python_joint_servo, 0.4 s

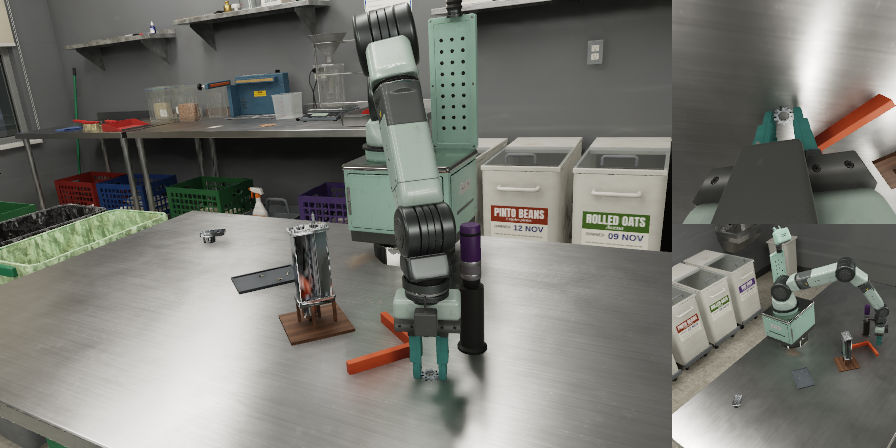R joints -22 66 9 84 -15 31 22, 480 225 12, 0 0 -100, 30 -95 0, 27. Camera 1164 505 480, -81 -50 -29, -50 86 -9
arm.servo_j([-0.389, 1.152, 0.151, 1.471, -0.270, 0.538, 0.381])
arm.gripper.move(0.027)

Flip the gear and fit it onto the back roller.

arm.servo_j([-0.375, 1.098, 0.164, 1.505, -0.275, 0.561, 0.354])
arm.gripper.move(0.017)
